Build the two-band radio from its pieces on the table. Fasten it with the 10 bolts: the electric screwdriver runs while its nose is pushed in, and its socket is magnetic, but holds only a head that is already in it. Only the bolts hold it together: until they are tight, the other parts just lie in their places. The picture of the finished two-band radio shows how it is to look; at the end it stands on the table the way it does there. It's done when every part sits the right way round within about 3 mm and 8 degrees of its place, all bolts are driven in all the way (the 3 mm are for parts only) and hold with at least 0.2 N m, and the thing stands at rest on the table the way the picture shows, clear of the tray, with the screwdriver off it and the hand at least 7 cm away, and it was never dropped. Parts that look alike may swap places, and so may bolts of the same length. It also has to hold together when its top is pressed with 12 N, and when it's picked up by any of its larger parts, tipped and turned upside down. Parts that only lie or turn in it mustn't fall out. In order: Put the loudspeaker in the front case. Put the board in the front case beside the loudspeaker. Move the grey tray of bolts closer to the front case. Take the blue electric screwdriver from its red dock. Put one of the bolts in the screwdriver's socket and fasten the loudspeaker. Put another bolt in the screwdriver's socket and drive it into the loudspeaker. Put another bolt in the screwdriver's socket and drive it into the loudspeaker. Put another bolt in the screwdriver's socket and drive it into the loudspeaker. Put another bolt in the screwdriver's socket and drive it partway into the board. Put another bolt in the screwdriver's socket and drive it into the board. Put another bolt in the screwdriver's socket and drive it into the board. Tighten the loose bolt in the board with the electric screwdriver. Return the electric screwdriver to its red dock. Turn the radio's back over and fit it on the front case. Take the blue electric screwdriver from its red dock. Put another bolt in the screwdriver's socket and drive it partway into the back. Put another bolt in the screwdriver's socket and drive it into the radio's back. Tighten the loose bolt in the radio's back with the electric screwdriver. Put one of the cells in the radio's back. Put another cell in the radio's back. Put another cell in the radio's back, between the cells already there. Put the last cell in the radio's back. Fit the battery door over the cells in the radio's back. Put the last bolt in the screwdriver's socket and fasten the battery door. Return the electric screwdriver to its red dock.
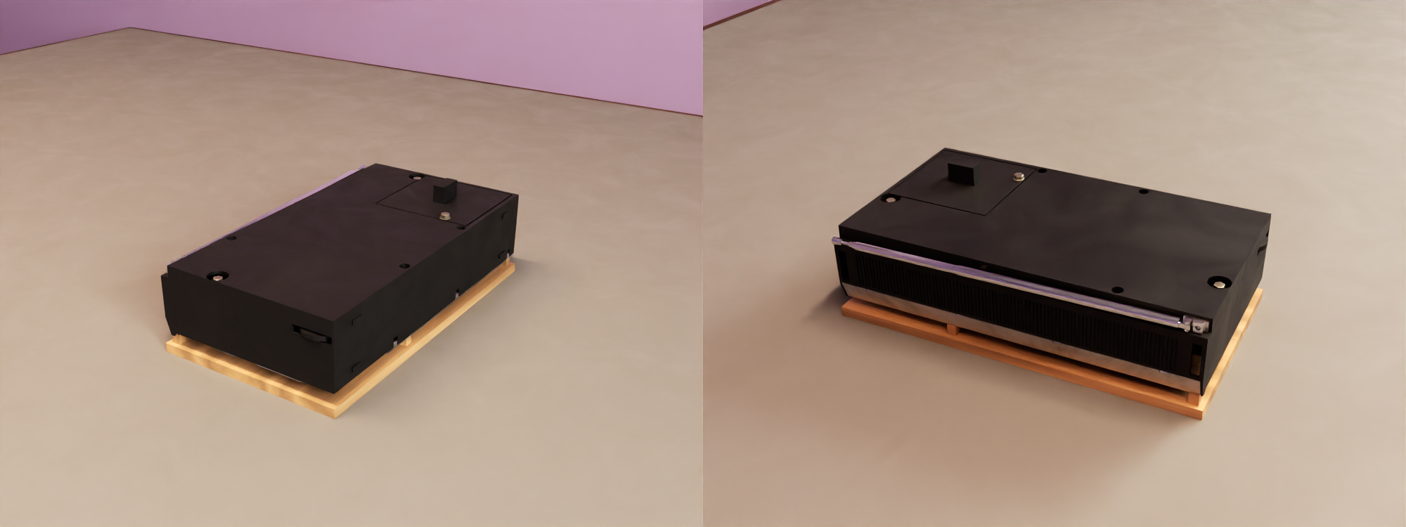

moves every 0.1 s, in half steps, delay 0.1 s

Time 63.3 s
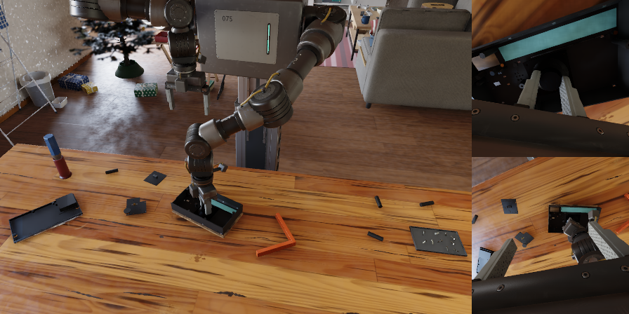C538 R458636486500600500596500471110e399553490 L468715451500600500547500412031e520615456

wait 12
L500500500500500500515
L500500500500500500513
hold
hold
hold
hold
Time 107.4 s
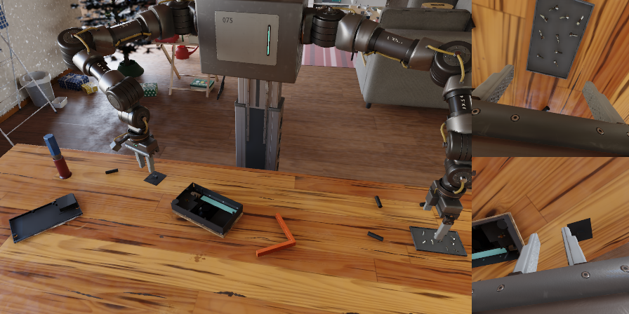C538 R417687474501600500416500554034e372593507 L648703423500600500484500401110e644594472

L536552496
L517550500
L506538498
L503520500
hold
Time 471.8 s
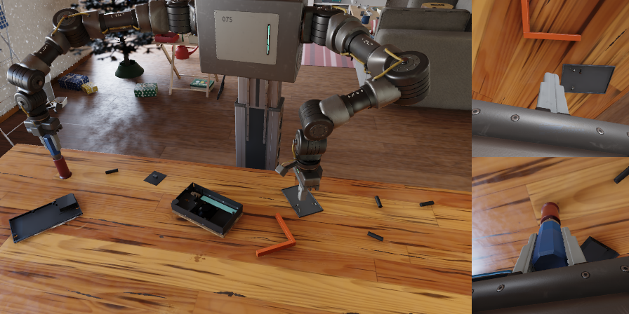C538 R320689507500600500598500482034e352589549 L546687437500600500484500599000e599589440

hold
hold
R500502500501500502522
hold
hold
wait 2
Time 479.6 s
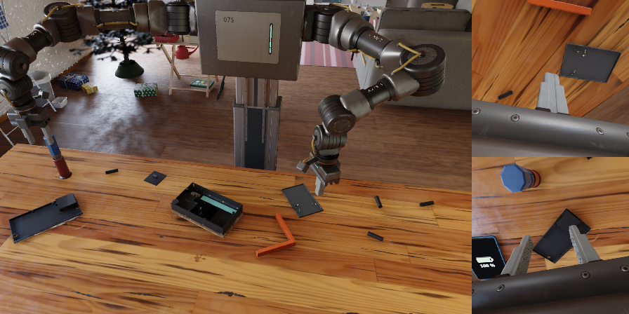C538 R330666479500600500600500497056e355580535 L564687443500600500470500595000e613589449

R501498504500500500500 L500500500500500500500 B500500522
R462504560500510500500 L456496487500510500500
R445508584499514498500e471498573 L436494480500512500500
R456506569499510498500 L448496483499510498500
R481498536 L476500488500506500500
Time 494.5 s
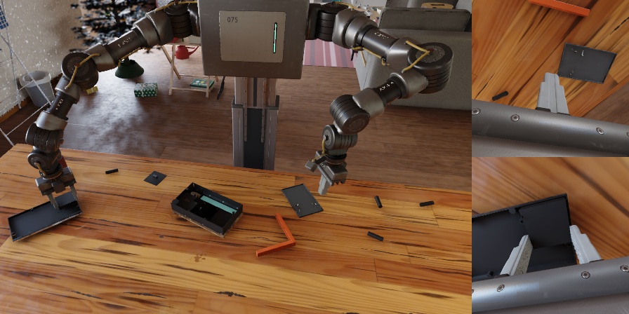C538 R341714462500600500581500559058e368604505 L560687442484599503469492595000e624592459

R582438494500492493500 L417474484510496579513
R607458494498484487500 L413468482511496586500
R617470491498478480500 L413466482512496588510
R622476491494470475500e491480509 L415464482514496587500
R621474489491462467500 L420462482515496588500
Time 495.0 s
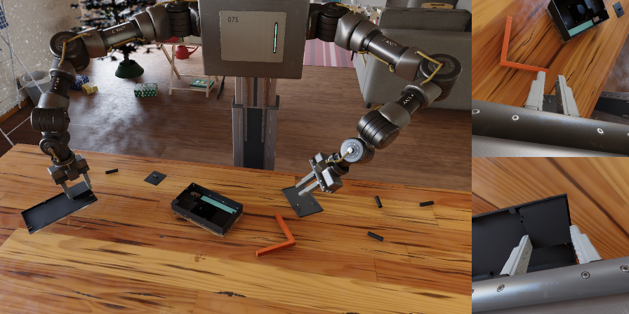C538 R361702461507600499575495566058e364596511 L541681439431572510479467592018e634603468

R622474491487458465500 L421460480515496588500
R624472487483456463500 L421458480515498588500
R624472487480458462500 L421464483512498571500
R622472488479458464500 L423474489507498544500
R623470489476460463500e502506499 L422484495504498522500
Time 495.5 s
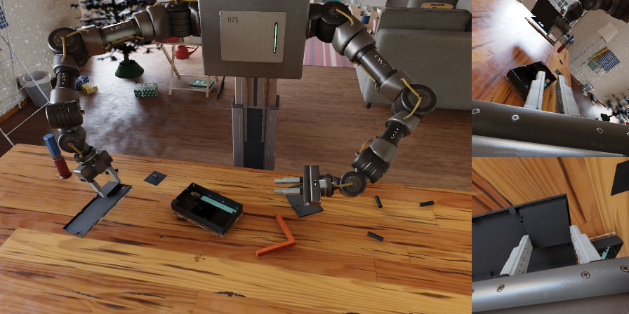C538 R394695457539592495541488590058e363594512 L520671434401506513509450586018e623631472

R625466491473460463500 L424490504
R623464489470462462500 L435496505
R621466486467464465500 L452500505
R618468486465468466500 L472500503
R617468487464470464500e512526486
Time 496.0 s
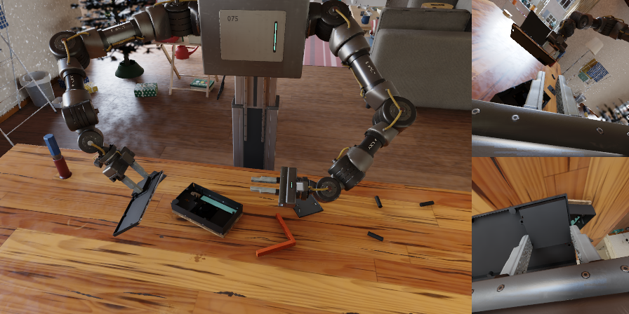C538 R424686454566574492508504600058e364598511 L504669434401500513511450586018e613635470

R617468487463470465500
R616470490460472465500
R618468489458476466500
R616464490455478466500
R619462490454480467500 L498500501
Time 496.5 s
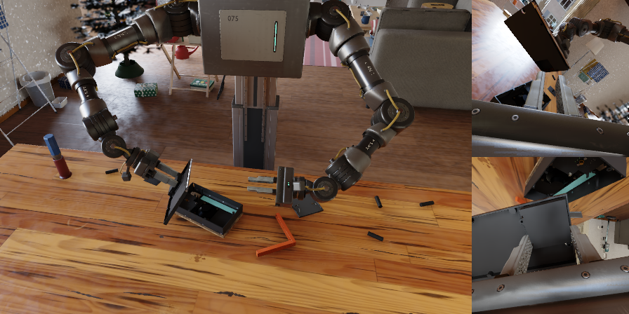C538 R450680451585552490491533594058e368605508 L503669434401500513511450586018e613635470

R617468491454484467500e536554471
R617470491453486465500
R617472491453488465500
R612472490454492467500
R606474492456496470500
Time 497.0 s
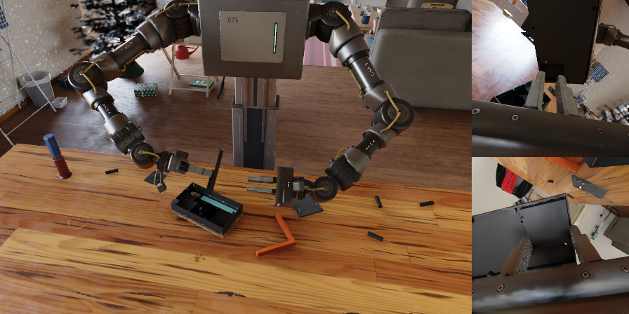C538 R482671448598519488494573569058e380622499 L503669434401500513511450586018e614636470

R582478494465498476500
R558482495474500482500
R529490496486500491500
R510494500
hold
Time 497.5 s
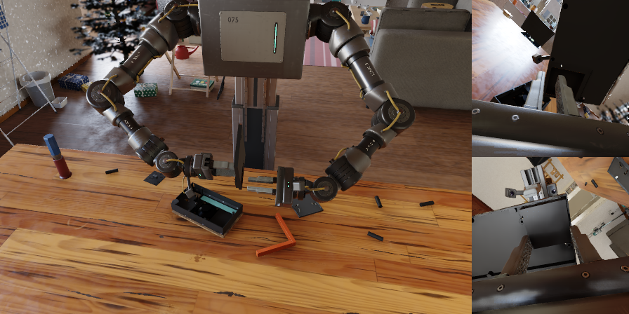C538 R497667447599501488505586550058e388630496 L503669434401500513511450586018e614636470

hold
hold
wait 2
R500500500
R500500500499500498500
hold
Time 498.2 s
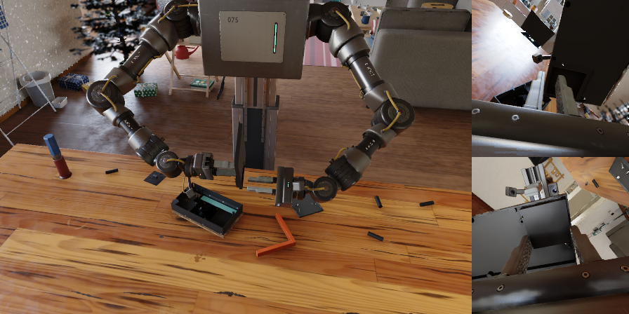C538 R497666447599501488506587550058e388630496 L503669434401500513511450586018e614636470

hold
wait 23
L496500501
L488502501500498500500
L480502502
L475502503
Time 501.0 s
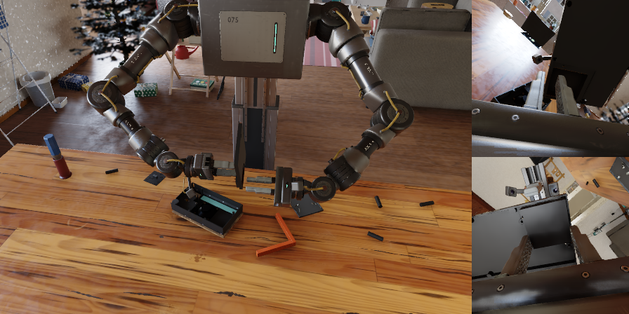C538 R497666447599500488506587550058e389630496 L502669434401500512511450586018e613636470

L477502502
L481502501
L487500502
hold
hold
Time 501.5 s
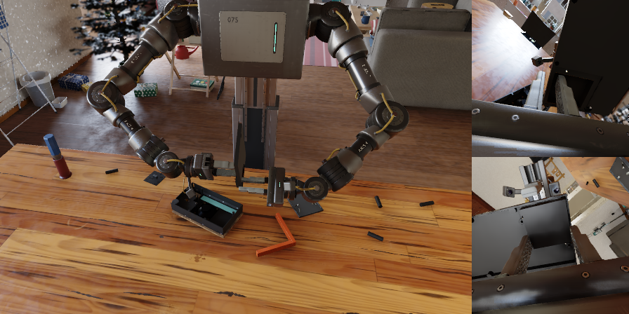C538 R497666447599500488506587550058e389630496 L497670435401500512510450586018e610637469

hold
L500498500501500502482
hold
L500500500
hold
hold
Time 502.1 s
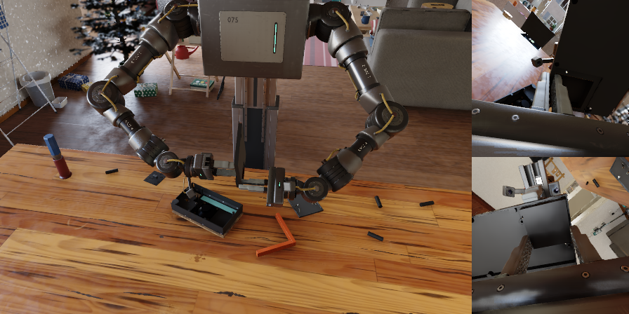C538 R497666447599500488506586550058e389630496 L497670435401499512511450586006e609638469

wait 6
R501500502500500500518
hold
hold
R500500500
hold
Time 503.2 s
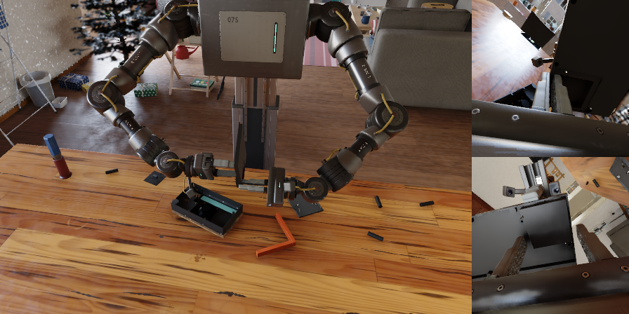C538 R497666447599500488506586550076e389630496 L497670435401499512511450586006e609638469

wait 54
R488498501
R475496503e484486505
R445496506
R420496509498500501500
R399496514501500504500
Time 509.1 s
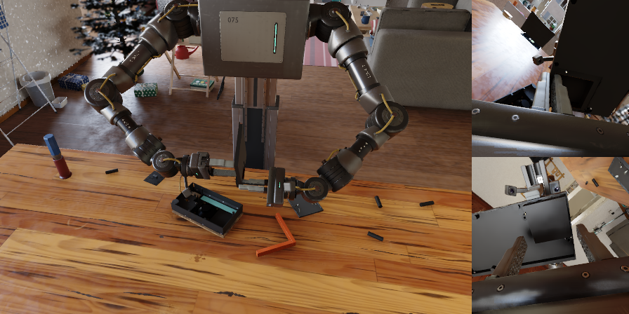C538 R492666448599500488506586550076e386628498 L497670435401499512511450586006e609638469

R391496520500500510500
R398502520503500535500
R413508519507500561500
R426508517510498579500e456360497
R429510517511498586500
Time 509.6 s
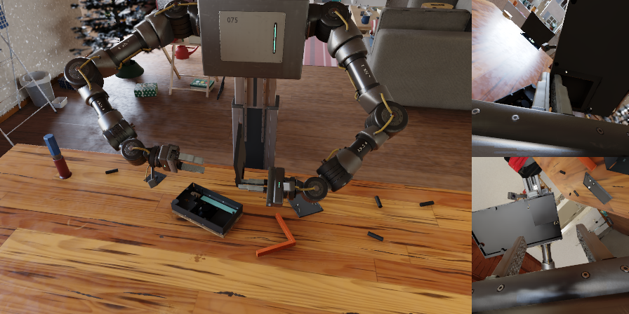C538 R468666452597522487488584552076e370612507 L497670435401499512511450586006e609638469

R426508517510498589500
R423508519510500589500
R418506520510500589500e532390449
R418502520510498589500 Le502492496
R422498515511498583500e570406427
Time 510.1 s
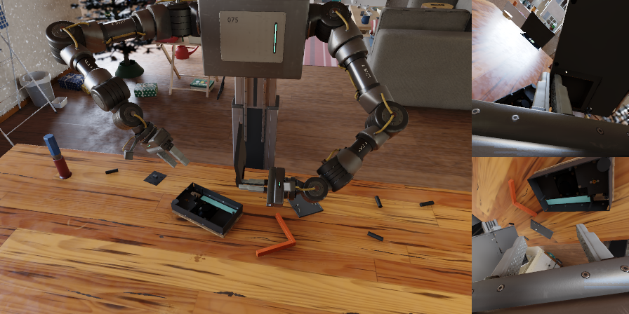C538 R447668457552585493433545559076e371578498 L497669435401499512511450586006e609636469

R423498514510500579500
R439490505507500564500 L500494497500500500500
R459492505505498544500
R478496504502500523500
R490500503501500512500
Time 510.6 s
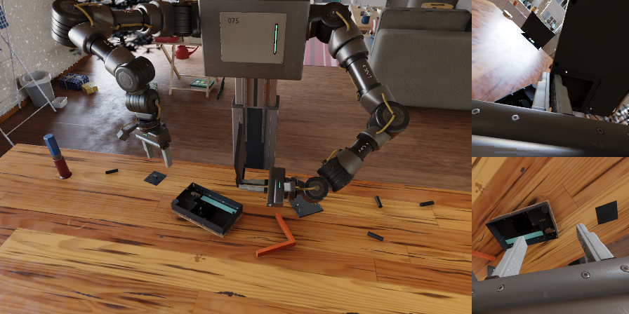C538 R433667460505600499421504561076e384567487 L497670434401499512511449586006e610637468

R496500501
hold
L503500500
R501500502 L501500502 B500500496
R491500509500502500500 L488500504500502500500 B500500483
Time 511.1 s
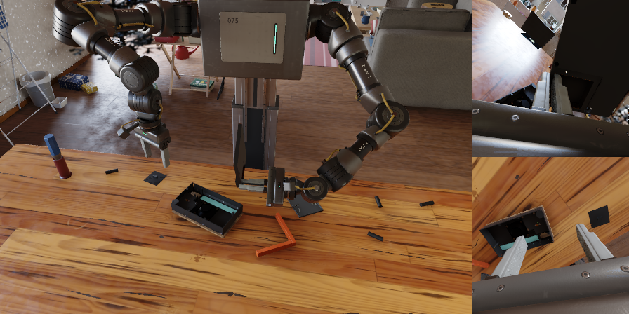C538 R432667460500600500420500561076e386566485 L497670435401499512511449586006e610637468

R472500523500508500500 L465498506500508500500 B500500465
R453500537499512498500 L441498511500512500500 B500500453
R454502539499512498500 L439498512500512500500 B500500454
R476502522 L468500511 B500500467
R515498489500496500500e513494483 L518498497500496500500
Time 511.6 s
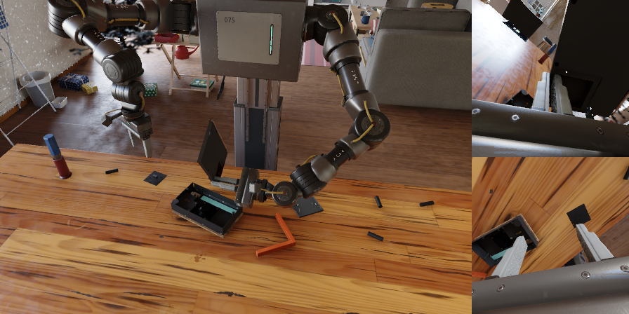C538 R414667476500600500433500574076e372566508 L473670440405499530526449582006e589637455

R542496462501488502500 L557500483500488500500
R549496455501488502500 L565500477500488500500
R532500469501492502500 L542502487501492502500
R509500489 L512498496
R494502499 L497498502
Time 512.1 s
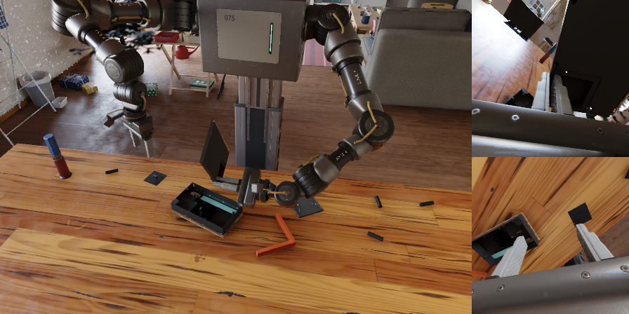C538 R418667472500600500430499571076e376566504 L479670438403499526523449583006e594636455

L497498502
hold
hold
hold
hold
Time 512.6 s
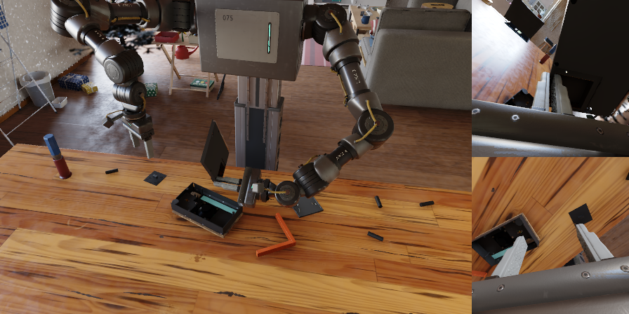C538 R418667472500600500430500571076e376566504 L479670438403499526523449583006e594637456

hold
hold
hold
L502502499498500497500
L498506501493500493500
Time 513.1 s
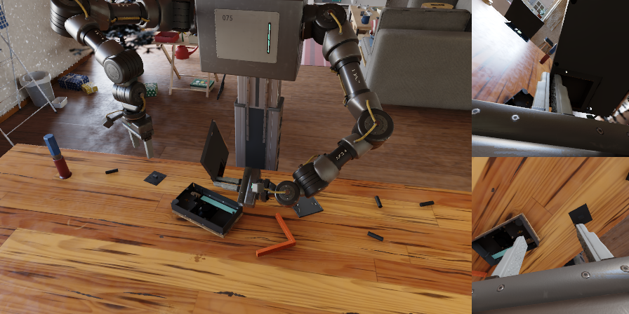C538 R418667472500600500430500571076e376566504 L479670438403499526523449583006e594637456

L496510501485500483500
L494518505476502473500
L495526504466504463500
L498530504461508457500
L498532501460510452500
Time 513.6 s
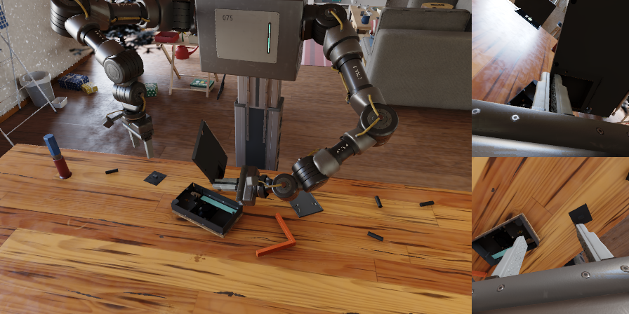C538 R418667472500600500430500571076e376566504 L478674439405520525516460590006e594629451

L497532502459512451500
L496532505461516449500
L496530505461518449500
L500530503464520450500
L502530503466522450500
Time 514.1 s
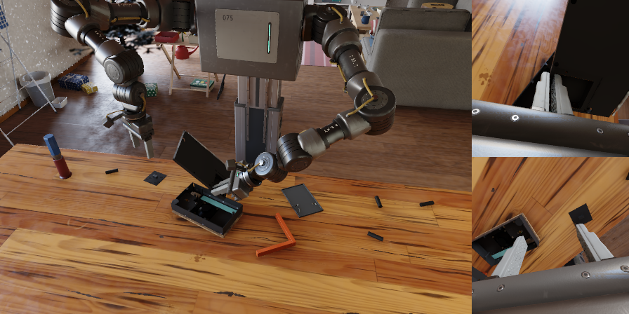C538 R418667472500600500430500571076e376566504 L477682439426564520516488598006e584610441

L503528500470524448500
L503526500471526447500
L504524499473528446500
L506524501476528446500
L506526501480526448500
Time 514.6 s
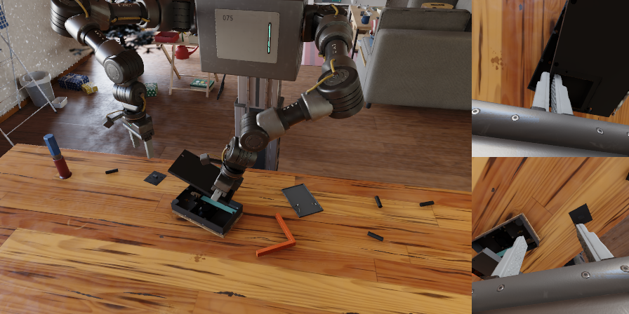C538 R418667472500600500430500571076e376566504 L478690439470595508538504592006e550593439

L502530503483524453500
L498540504490518465500
L495552504
L496554505499502496500
L500544503
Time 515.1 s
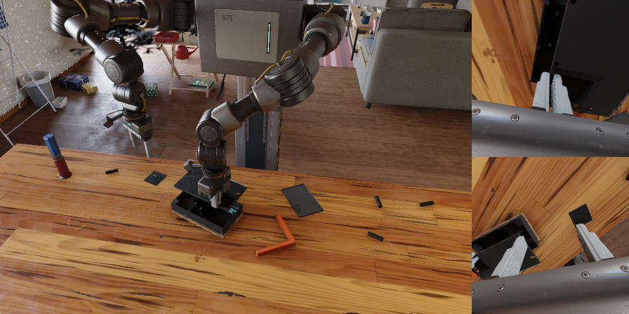C538 R417667472500600500430500571076e376566504 L478700439500600500552500585006e528596447

L500528503
hold
hold
hold
hold
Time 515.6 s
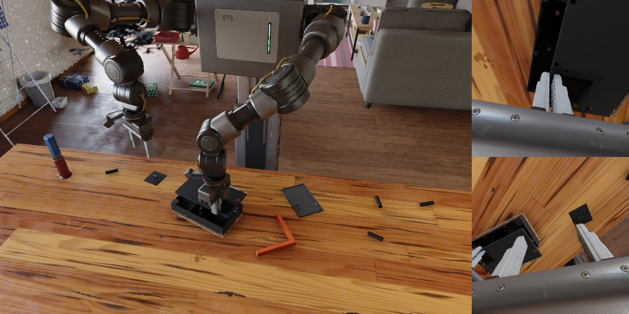C538 R418667472500600500430500571076e376566504 L478705440499600500552501585006e528599448

hold
hold
hold
hold
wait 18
L499500496
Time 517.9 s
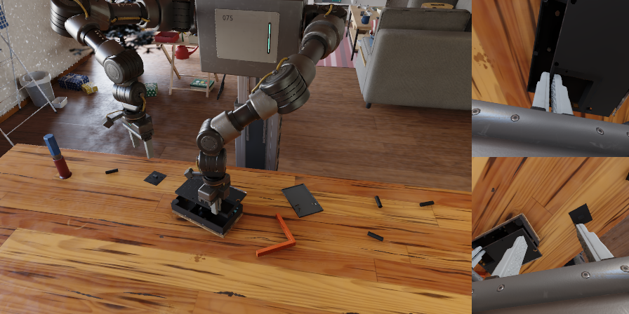C538 R418667472500600500430500571076e376566504 L478705440499600500552501585006e528599448

L496500491
L495502489
L493502490
L493502490
L493500490501502502500
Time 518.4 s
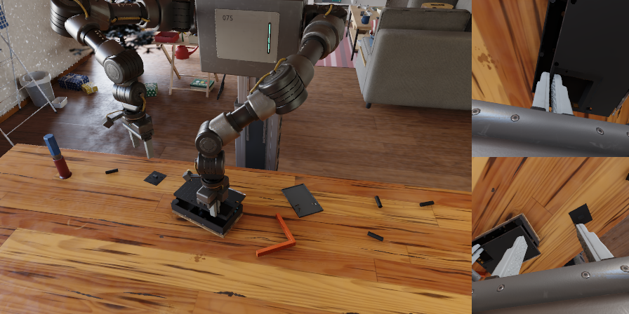C538 R418667472500600500430500571076e376566504 L476705437499600500552500585006e526600449

L493500490
L493500490
L493500490
L495502489e495514506
L496502491
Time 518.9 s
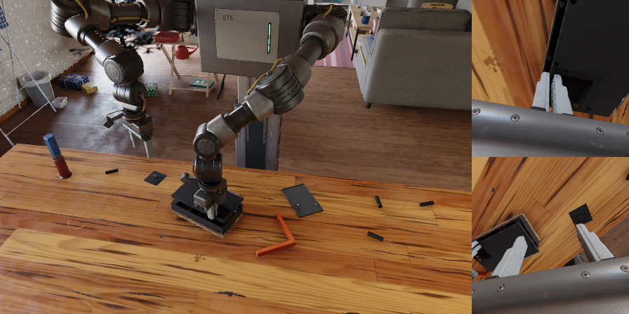C538 R418667472500600500430500571076e376566504 L475706435499600500553500585006e524600450

L497502492
L496502495
L496504495
L498506497
L499508496
